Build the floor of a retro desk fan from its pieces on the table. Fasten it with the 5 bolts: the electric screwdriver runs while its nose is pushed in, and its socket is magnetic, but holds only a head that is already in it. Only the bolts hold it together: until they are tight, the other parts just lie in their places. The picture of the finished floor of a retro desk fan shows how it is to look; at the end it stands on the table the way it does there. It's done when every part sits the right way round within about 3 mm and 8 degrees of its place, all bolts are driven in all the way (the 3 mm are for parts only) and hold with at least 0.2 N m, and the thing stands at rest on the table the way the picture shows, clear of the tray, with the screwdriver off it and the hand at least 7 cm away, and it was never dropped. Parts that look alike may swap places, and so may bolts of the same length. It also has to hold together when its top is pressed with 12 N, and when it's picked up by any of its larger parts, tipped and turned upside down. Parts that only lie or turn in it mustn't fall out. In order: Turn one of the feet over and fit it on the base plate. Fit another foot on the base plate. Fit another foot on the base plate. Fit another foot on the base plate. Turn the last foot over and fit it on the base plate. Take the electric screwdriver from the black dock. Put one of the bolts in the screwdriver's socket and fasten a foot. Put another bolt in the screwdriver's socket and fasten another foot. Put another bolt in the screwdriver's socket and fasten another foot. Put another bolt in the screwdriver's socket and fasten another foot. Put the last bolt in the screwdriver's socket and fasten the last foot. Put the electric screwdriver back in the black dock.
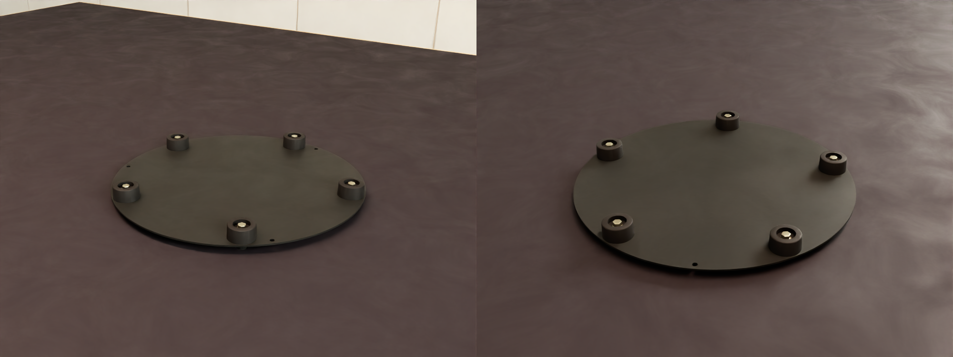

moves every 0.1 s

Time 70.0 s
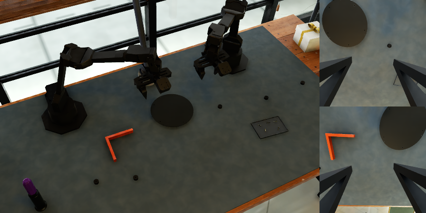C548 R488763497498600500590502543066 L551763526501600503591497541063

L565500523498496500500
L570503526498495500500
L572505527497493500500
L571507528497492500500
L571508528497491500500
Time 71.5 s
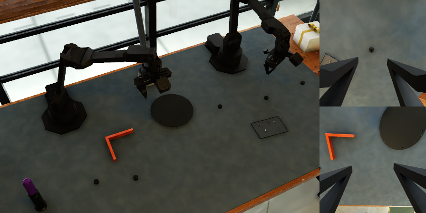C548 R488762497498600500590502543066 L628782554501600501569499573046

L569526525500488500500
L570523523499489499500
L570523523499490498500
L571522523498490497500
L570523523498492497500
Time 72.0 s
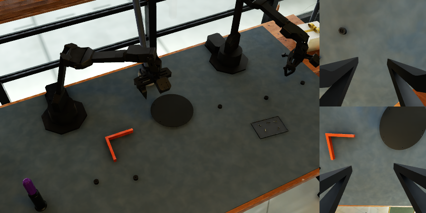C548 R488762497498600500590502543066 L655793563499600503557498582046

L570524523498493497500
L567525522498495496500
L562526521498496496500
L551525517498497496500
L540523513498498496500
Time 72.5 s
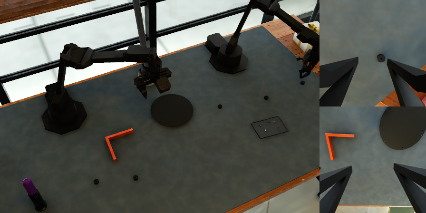C548 R488762497498600500590502543066 L680807573500600502550498587046

L525520508
L513516505499500498500
L506509503
hold
hold
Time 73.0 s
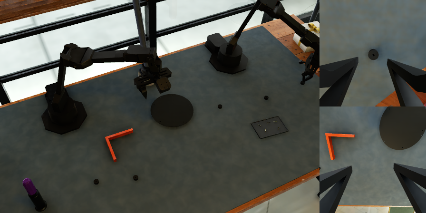C548 R488762497498600500590502543066 L685814575501600501549498587046

hold
hold
hold
L502498502
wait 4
L502499502
L502503502499499499500
L501510503
L501517503499498500500
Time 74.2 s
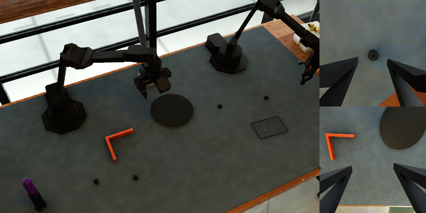C548 R488762497498600500590502543066 L685816575502600501549498587046

L500521503
L501519503
L501513502
hold
L502501502
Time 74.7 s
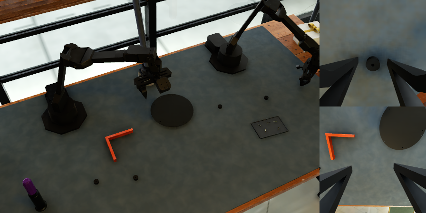C548 R488762497498600500590502543066 L685823576501600501549499587046

hold
L502498502499499499460
L502498502499499499460
L502498501500499499460
L502497501500499499463
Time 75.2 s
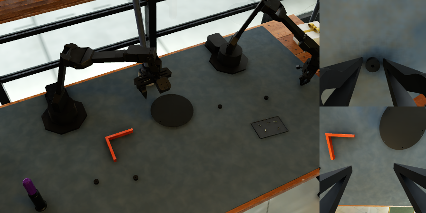C548 R488762497498600500590502543066 L685824576501600501549499587028

hold
L502497501
hold
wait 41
R501494499503499497500 L505489500499500498500
R502499499508498495500 L507479498498500497500
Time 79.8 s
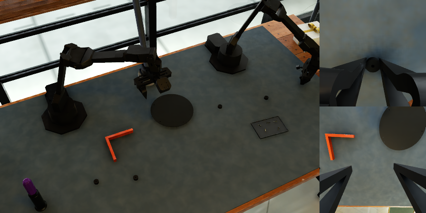C548 R488762497499600502590501543066 L685824576501600501548499588020

R505504497517497492500 L500471495496501497500
R507507495526497488474 L490465490494503499500
R511506494534498483500 L478461483491506500500
R515505493541500478500 L463463478488508503500
R518504493545504475500 L451465471485511504500
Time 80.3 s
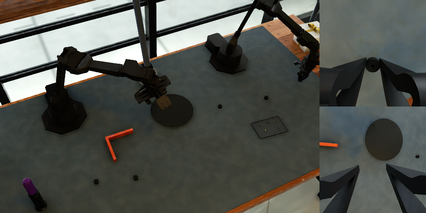C548 R491767496513593535586472543043 L679816573498600495552506585020

R519505492546508474500 L443467467482512505500
R520504491546513474500 L438469466480513506500
R520504490546518474500 L435471465479513506500
R521505489544523475500 L434472465479514506500
R522506487543527477500 L434473464479515506500
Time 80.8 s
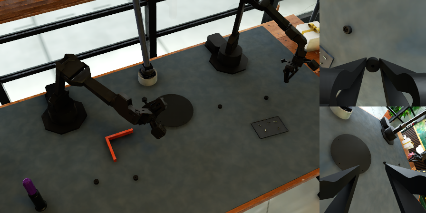C548 R499772492552541575569428492040 L653806560483594470565533568020

R523508486540532480500 L433474465479515506500
R524511487538535482500 L433474465478516506500
R524514487533536486500 L433475466478516506500
R524516487527535491500 L433475466478517507500
R524514493520528495500 L432477466479517508500
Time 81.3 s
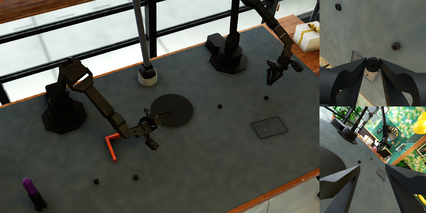C548 R508779487586496551536433435040 L627798548465581452573555540020

R524510499514521498500 L431478466479518509500
R522502502508513498500 L431481466480518510500
R519494503 L432484466481518511500
R514491502502503497500 L433484465482518511500
L434483464482518511500
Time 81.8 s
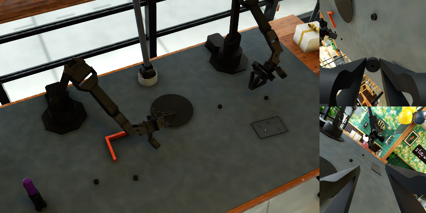C548 R515782487592492537525440424040 L600793535442562446570571506020

L433483463483518511500
R504489499499500497500 L433483463483517512500
L433484462483516512500
L433484462483515512500
L432485462483513512500
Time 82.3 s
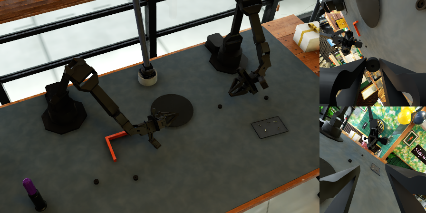C548 R515782487593491537525440424040 L574790523422540452556579476020

L432485463484512512500
L431485463484511512500
L432485463483509511500
L431486463483508511500
L431487464483506511500
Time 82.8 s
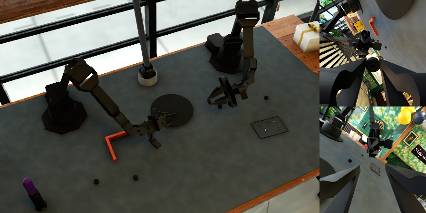C548 R515782487593491537525440424040 L547788510412520457540579454020

L433488465483505511500
L435488467484503510500
L442488470486502508500
L449488474489501507500
L461489480
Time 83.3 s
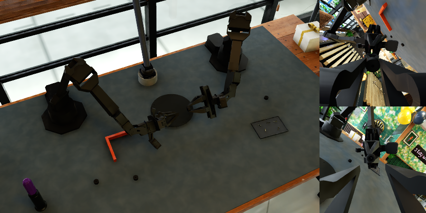C548 R515781487593491537525440424040 L524788500409503459529574440020

L472489485
L483489490
L491488493497499502500
hold
hold
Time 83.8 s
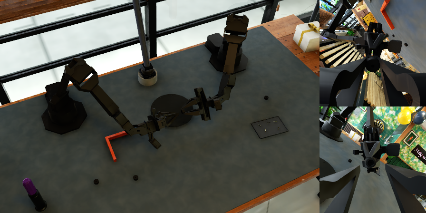C548 R515781487593491537525440424040 L519788498409502459529574440020

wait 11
R505490502
R509490504
R515489508500498497500
R521489512
R522488513500497498500
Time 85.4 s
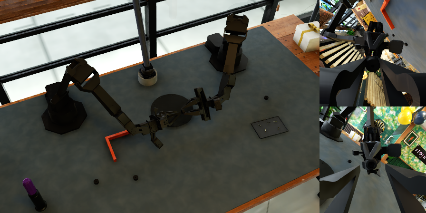C548 R517782488592491537525440424040 L519788498409502458529575440020

R519489511500498498460
R513488506
R508489502
hold
R504489500
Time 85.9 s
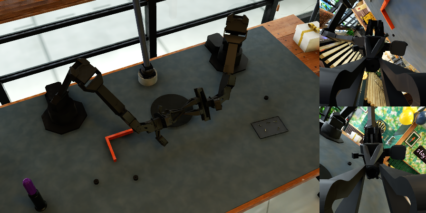C548 R522781491592491539527441424020 L519788498409502458529575440020

hold
hold
hold
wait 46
L496489499497501501518
hold
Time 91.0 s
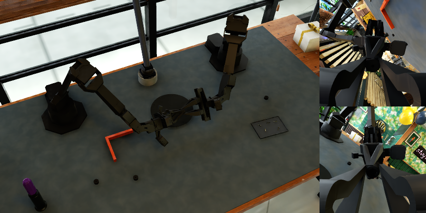C548 R522781491592491539527441424020 L519788497409502458529575440025

hold
hold
hold
L501486500
R502489501 L507483502496500501500
R498486500498500497500 L517483507498500501500
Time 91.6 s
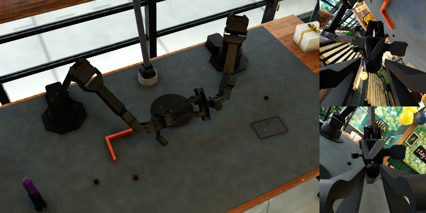C548 R522781491592491539527441424020 L519788498409502459529574440038

R494483499496499496500 L528483511500500500500
R490482500490495496500 L542483516503500497500
R488481501484491496500 L552485522506501494500
R485484504476486497500 L561489527510500489500
R484488508469481498500 L567494530513499486500
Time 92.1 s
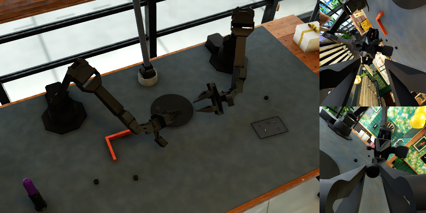C548 R519783493587500550536431437020 L536788505409514461534579449038

R483493514463476499500 L570497532515498483500
R483498518459473501500 L571500533516497481503
R483501519457471501500 L570502534516495479500
R483503517456471502500 L569503534516493477500
R483505517456470502500 L568506534516491476495
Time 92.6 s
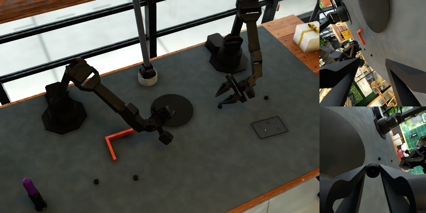C548 R511791499562538569555417495020 L564792518419547464557577472041

R484505517457470502500 L569507533516490476500
R484505515457470503500 L570509532516488475500
R484505513458470503500 L570511532516487475500
R485505512458470504500 L570513532516486474500
R485507510459470504500 L569515532517486475500
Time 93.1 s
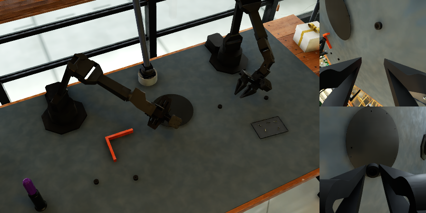C548 R504800505532575559553435554020 L588798529443576468580560499036

R486511509460469506500 L569516532517485474500
R486517508462469507500 L568518532517485474500
R487519506465471507500 L569519529517485474500
R488523505470475507500 L569520526517485475500
R491522503477481505500 L565523526517486477500
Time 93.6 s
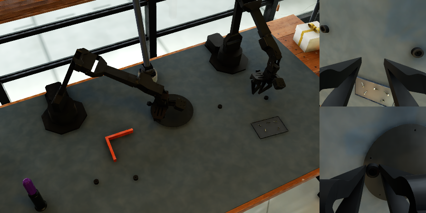C548 R496812509501598519525481595020 L616808542481597485592523532036

R494520502484487503500 L558527526517488480500
R497516500490492502500 L546526521513491483500
R499511499 L535523515509494487500
R500506500 L522519509505497492500
R501501501499500499500 L512515506
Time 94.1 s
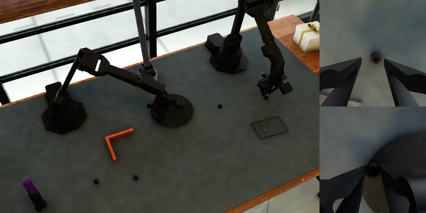C548 R495818509496600508516493598020 L631818549500600500590500543036

L507509503
R502497502
hold
hold
L502499501
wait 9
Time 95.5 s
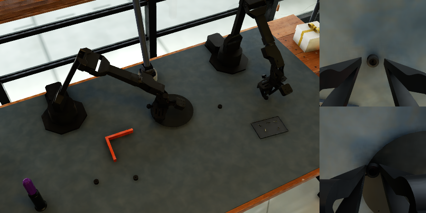C548 R495819509496600508517493598020 L632820550501600500591499543036

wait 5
R502497501 L502499500
R502499501 L503502499
R503501501 L503506499
R502502501 L503508500
R502501501 L502507500
hold
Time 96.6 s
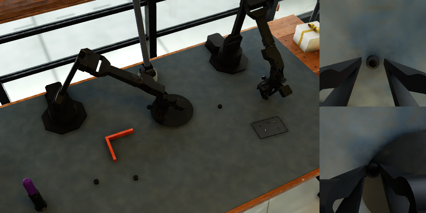C548 R495820509496600508517493598020 L632823549501600500591499542036

hold
hold
R502497501500500499516 L502499500499499499464
hold
hold
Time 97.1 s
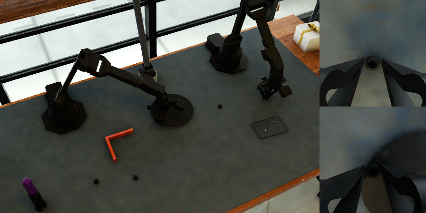C548 R495821509496600508517493598029 L632823549501600500590499543024

hold
hold
hold
hold
hold
hold
hold
R502495501
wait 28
R504488500500500497500 L502493498
R507477498499500495500 L502484493497500498500
R504469494499501495510 L498475490496502498500
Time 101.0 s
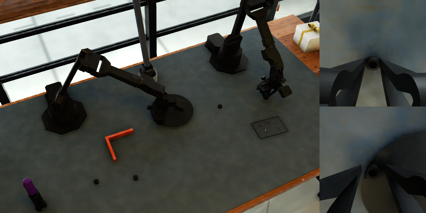C548 R495821509496600508517493598036 L632823549501600500590499543020

R498463489499502496500 L490467487495505497500
R490460480499505497500 L476466485496510498500
R482461469500509497500 L458470487497516498500
R472466459500513498500 L444474486498521499500
R465470451499516498500 L434478486498525499500
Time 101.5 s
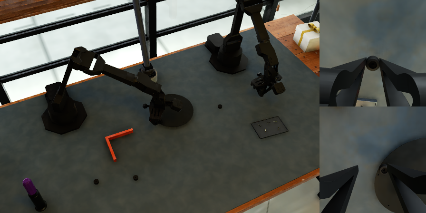C548 R489812502496600509523493597046 L621815547502600499595498530020

R460475446499518498500 L428483486498527499500
R458478444499519498500 L425485483498528499500
R457481443498519497500 L424487482498528500500
R456483444498520497500 L423487482498528500500
R456485444498521497500 L422488481497527500500
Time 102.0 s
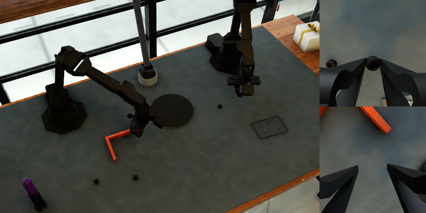C548 R474808484497600509544493590046 L595812543502600500600498497020

R456487445498522497500 L421491482498526500500
R455489444498522498500 L420494483499525500500
R455491444498522498500 L421496482499524500500
R456494443498522498500 L421498482498522500500
R457497441497522498500 L421499483498521500500
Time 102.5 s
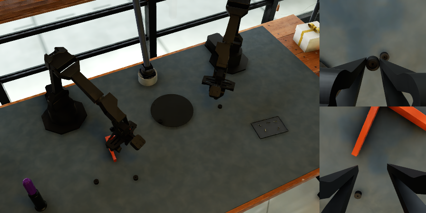C548 R454808460499600510570493572046 L562811538502600500592498460020

R458499440497522498500 L424501484497519501500
R457502441497522498500 L429505485497516501500
R459505443498521499500 L440508487497513502500
R462507447497519498500 L454511490497509502500
R469509454497516498500 L470512493498506501500
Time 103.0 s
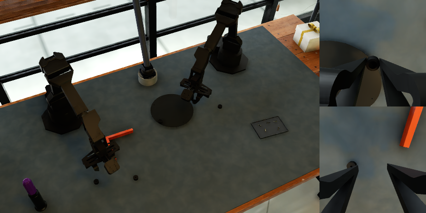C548 R437811440502600508587494549046 L537816535502600498581497441020

R477511464497512498500 L484512497499503501500
R486511475497508499500 L493509499
R493511487498504500500
R498508494499502500500
R499504497
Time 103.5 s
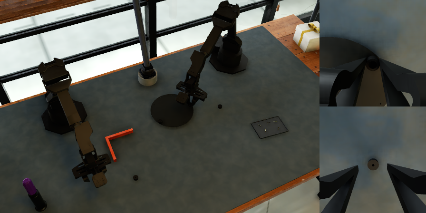C548 R430817432503600507592494540046 L534820535502600498579497439020

hold
hold
R499498498
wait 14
R499500498 L497499500
R500504498 L497501500
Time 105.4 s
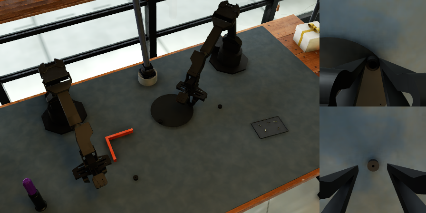C548 R430818432503600507592495540046 L534821535502600498579498439020

R500508498499502499500 L497502500
R500511499 L497502500500500500516
R500511499
R499508499
hold
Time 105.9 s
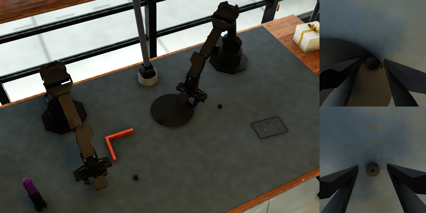C548 R430822432503600507592494539046 L534822535502600499580497439036

R500500498 L496497500
hold
R500498498500501500460
R500498498500501500460
R500497498499501499460
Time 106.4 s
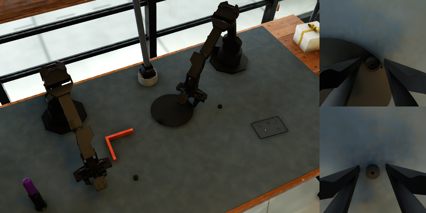C548 R430824432503600508592494539037 L534822535502600499580497440036

R500496497499501499463
hold
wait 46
L496496499
L496487496497500502500
L498477492496499502500
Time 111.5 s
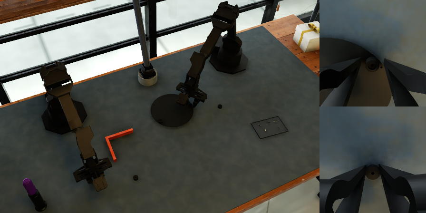C548 R429824432503600508592494538020 L534822535502600499580497440036

L505471493496498502500
L514466495497496502500
L529465495497492503500
L545469496497489502500
L560476497497485502500
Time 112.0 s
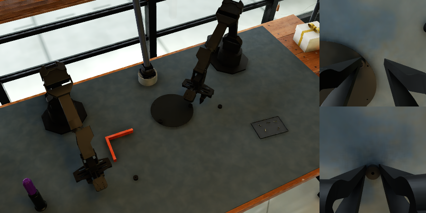C548 R429824432503600508592494538020 L543815534502600499584498446036

L567483497497482502500
L567492497497482502500
L562499498497483502500
L549508500498486501500
L536514502500489501500
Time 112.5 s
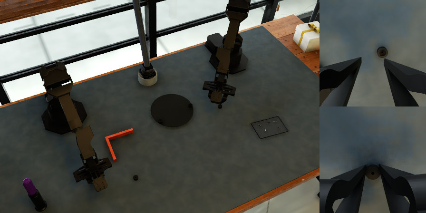C548 R429824432503600508592494538020 L568816534502600499594498466036

L521514502
L511512501
L505509500
hold
hold
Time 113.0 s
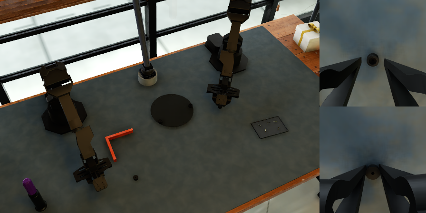C548 R429824432503600508592494538020 L571820535501600499595498470036

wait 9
L501500499
L501504499
L501506499
L501507499
L501505499
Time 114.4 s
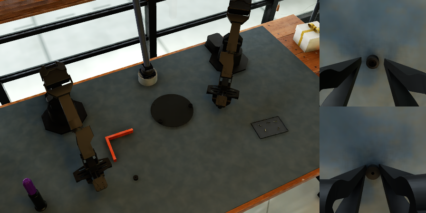C548 R429824432503600508592494538020 L571822535501600499595499470036

hold
hold
L501499499499499500464
hold
hold
